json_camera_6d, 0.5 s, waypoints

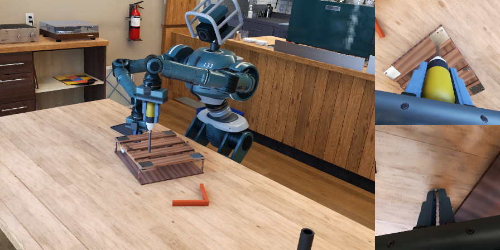R -235 83 1933, -9 93 35, 93 20 -31, 7. L -138 -25 1550, -7 93 37, -93 -20 32, 35. Base. Camera 803, 8 -93 -36
{"right": {"position": [-0.235, 0.083, 1.933], "rotation": [0.362, -0.301, 0.882, 0.928, 0.205, -0.311], "gripper": 0.007}, "left": {"position": [-0.138, -0.025, 1.550], "rotation": [-0.368, 0.318, -0.874, -0.927, -0.197, 0.319], "gripper": 0.035}, "base": [0.000, 0.000, 0.000]}

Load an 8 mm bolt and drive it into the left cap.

{"right": {"position": [-0.235, 0.083, 1.933], "rotation": [0.362, -0.300, 0.883, 0.928, 0.205, -0.311], "gripper": 0.000}, "left": {"position": [-0.137, -0.026, 1.550], "rotation": [-0.368, 0.318, -0.874, -0.927, -0.197, 0.319], "gripper": 0.000}, "base": [0.000, 0.000, 0.000]}
